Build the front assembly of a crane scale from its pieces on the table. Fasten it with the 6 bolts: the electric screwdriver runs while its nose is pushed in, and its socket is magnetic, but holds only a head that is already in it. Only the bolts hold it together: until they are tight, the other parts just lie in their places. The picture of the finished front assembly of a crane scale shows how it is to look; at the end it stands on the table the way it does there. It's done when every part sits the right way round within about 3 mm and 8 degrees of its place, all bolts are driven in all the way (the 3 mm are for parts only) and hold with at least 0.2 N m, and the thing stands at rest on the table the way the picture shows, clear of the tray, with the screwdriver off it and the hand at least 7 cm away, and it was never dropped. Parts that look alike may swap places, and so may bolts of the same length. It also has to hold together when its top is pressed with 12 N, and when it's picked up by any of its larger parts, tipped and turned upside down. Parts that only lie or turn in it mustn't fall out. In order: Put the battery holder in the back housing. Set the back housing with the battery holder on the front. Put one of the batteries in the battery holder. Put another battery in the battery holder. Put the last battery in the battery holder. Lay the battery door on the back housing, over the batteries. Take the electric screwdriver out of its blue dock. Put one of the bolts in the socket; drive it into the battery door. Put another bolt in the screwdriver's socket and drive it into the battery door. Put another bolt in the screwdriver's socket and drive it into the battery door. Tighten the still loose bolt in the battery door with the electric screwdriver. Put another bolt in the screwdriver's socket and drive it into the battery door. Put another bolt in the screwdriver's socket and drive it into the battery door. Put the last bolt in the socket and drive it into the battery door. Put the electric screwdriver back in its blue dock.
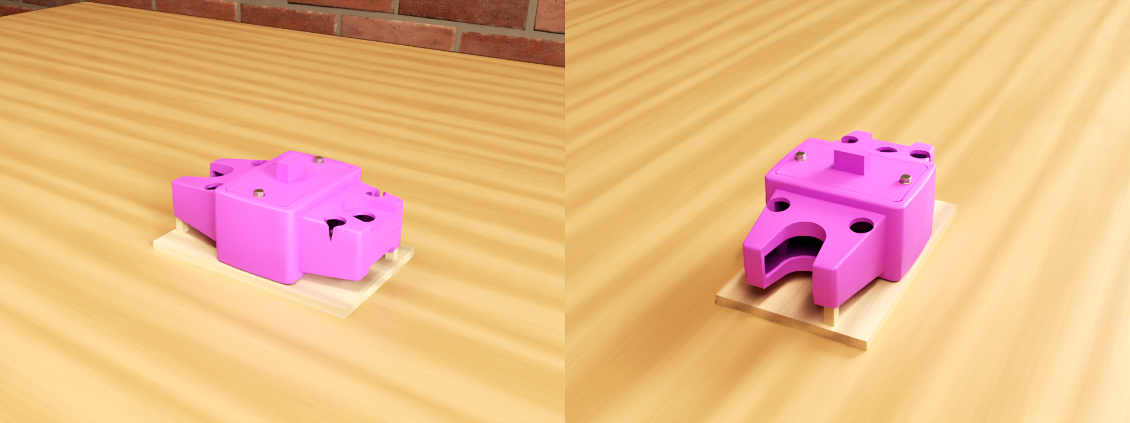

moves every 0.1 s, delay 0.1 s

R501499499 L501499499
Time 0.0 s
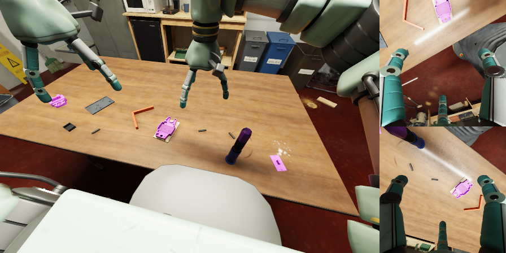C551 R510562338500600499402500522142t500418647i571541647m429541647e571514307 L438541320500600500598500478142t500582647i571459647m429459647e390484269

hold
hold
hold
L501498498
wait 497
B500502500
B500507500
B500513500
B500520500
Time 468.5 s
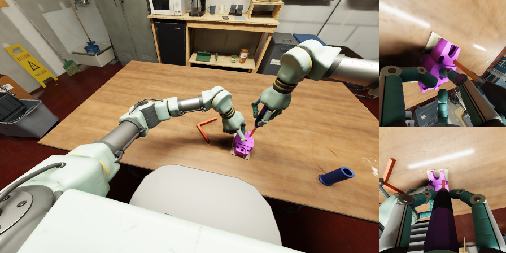C551 R572598339499600502556502417031t500476647i520511646m479512646e617534284 L559624337559580488566461564009t500500647i517491608m484491608e456585330

L499491499
L499490499
L498493499
R499499499 L498499498
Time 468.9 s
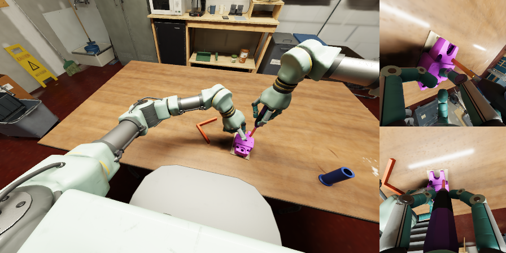C551 R571598339499600501556502417030t500477647i520511646m480512646e617534284 L559622337559580488566461564009t500500647i517491608m484491608e456584330

L498503499
L498505499
L498505500
L498503500
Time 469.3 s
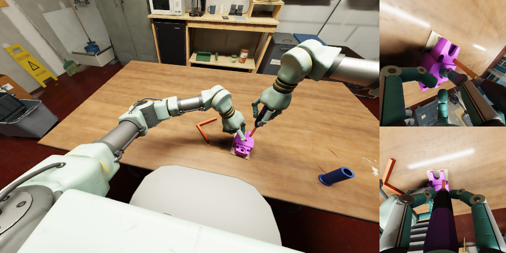C551 R572598339499600501556502417030t500477647i520511646m480512646e617534284 L559623337559580488566461564009t500500647i517491608m484491608e455584330

hold
hold
hold
hold
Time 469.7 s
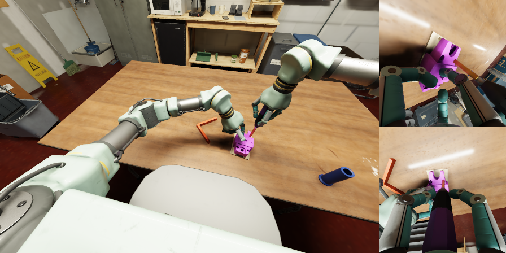C551 R572598339499600502556502417032t500476647i520511646m478513646e617534284 L558624337559580488566461564009t500500647i517491608m484491608e455585330

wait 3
L499499499
L499495499
L499491499
L501491499
L502494499
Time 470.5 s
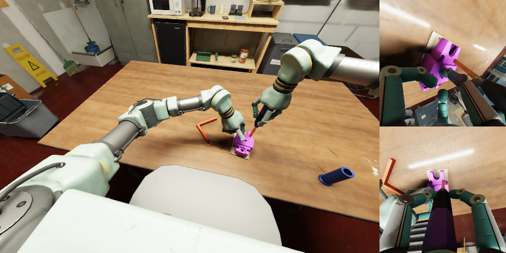C551 R572598339499600501556502417031t500476647i520511646m479512646e617534284 L558623337559580488566461564009t500500647i517491608m484491608e455584330

L501500498
L500503499
L499505499
L499505500
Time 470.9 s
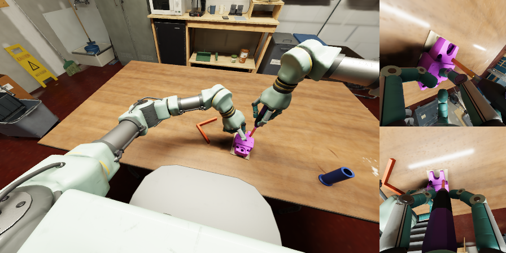C551 R572598339499600501556502417031t500476647i520511646m479512646e617534284 L559622337559580488566461564009t500500647i517491608m484491608e456584330

hold
L499501499
Lt500501500
hold
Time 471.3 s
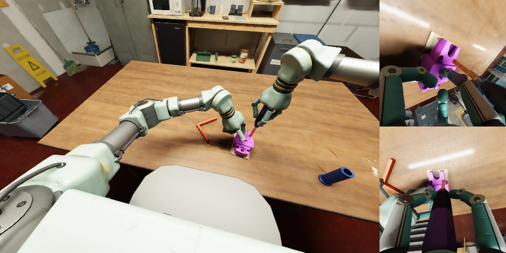C551 R572598339499600502556502417032t500476647i520511646m479512646e617534284 L559623337559580488566461564009t500499647i517491608m484491608e456585330

hold
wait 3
L499497499
L499493499
L499490500
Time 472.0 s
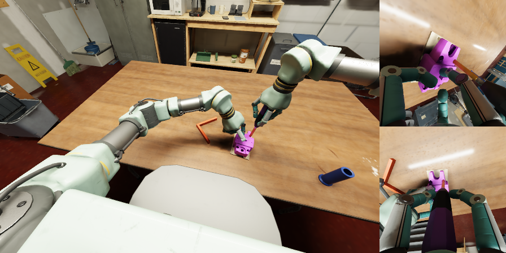C551 R572598339499600502556502417032t500476647i520511646m478513646e617534284 L559624337559580488566461564009t500500647i517491608m484491608e456585330

L499491500
L498496500
L498501499
L498504499
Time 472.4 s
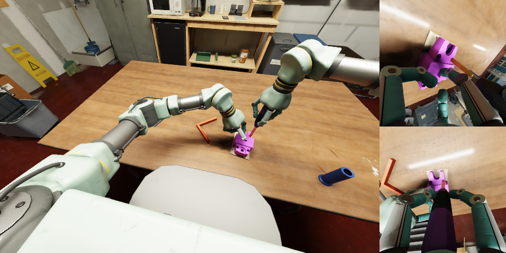C551 R571598339499600501556502417031t500476647i520511646m479512646e617534284 L559621337559580488566461564009t500500647i517491608m484491608e456583331

L499505499
L499504499
hold
hold
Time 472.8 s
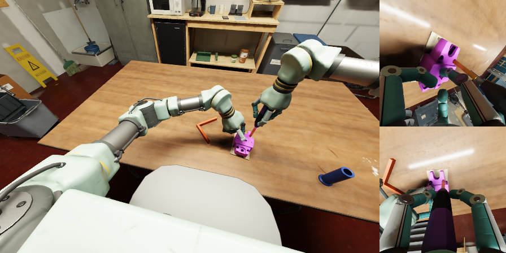C551 R572598339499600502556502417032t500476647i520511646m479512646e617534284 L559624337559580488566461564009t500500647i517491608m484491608e455585330

hold
hold
hold
hold
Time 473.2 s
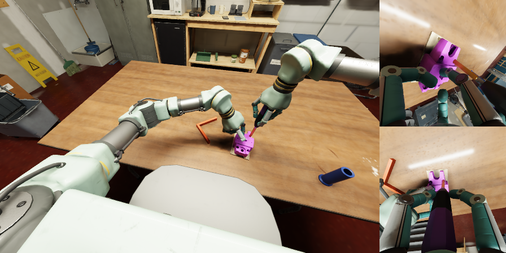C551 R572598339499600502556502417032t500476647i520511646m478513647e617534284 L559624337559580488566461564009t500500647i517491608m484491608e455585330

hold
hold
L499495499t500499500
L499491499
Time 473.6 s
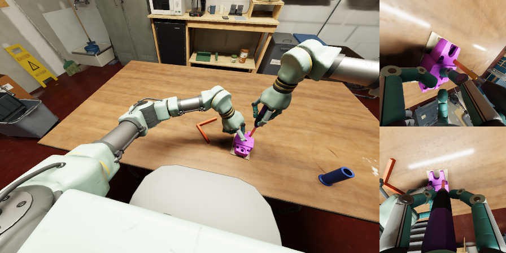C551 R572598339499600501556502417031t500476647i520511646m479512646e617534284 L559624337559580488566461564009t500500647i517491608m484491608e455585330

L499490498
hold
L499499498
L498503498
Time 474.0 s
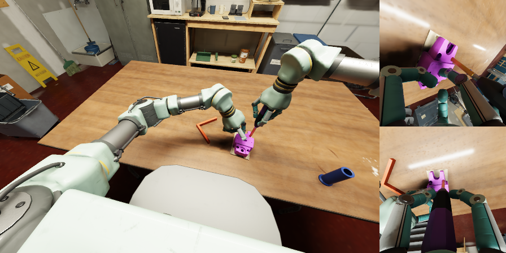C551 R571598339499600501556502417031t500476647i520511646m479512646e617534284 L559621336559580488566461564009t500500647i517491608m484491608e455583331

L498505498
L499505499
hold
hold
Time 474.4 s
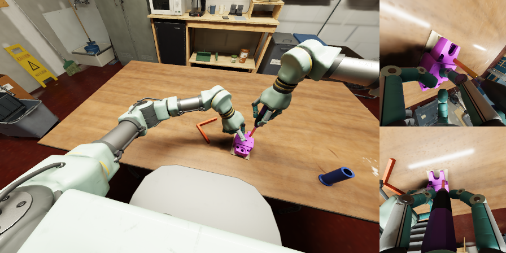C551 R572598339499600501556502417031t500476647i520511646m479512646e617534284 L559623336559580488566461564009t500499647i517491608m484491608e455584330

hold
hold
hold
hold
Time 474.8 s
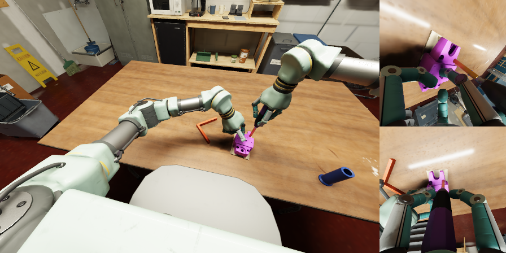C551 R572598339499600502556502417032t500476647i520511646m478513647e617534284 L559623336559580488566461564009t500499647i517491608m484491608e455584330

hold
hold
L499497499
L499491499
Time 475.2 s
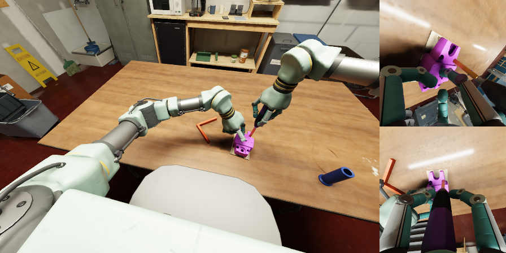C551 R572598339499600502556502417032t500476647i520511646m478513647e617534284 L559623336559580488566461564009t500499647i517491608m484491608e455584330

L499488500
L499490500
hold
hold
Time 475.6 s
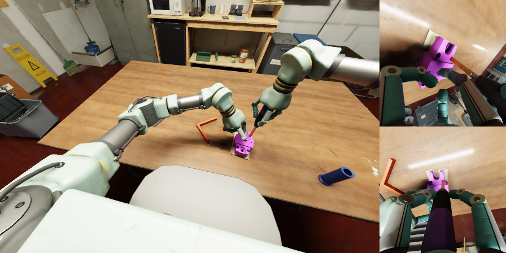C551 R571598339499600501556502417031t500476647i520511646m479512646e617534284 L559621336559580488566461564009t500499647i517491608m484491608e455583331

hold
hold
hold
hold
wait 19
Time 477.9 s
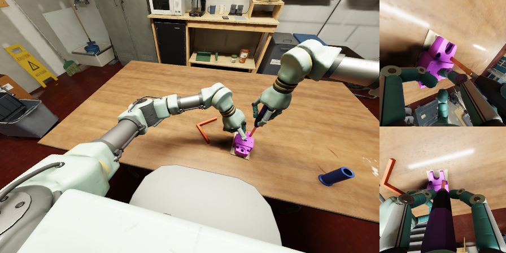C551 R572598339499600501556502417031t500476647i520511646m479512646e617534284 L559621336559580488566461564009t500499647i517491608m484491608e455583331

hold
hold
hold
hold
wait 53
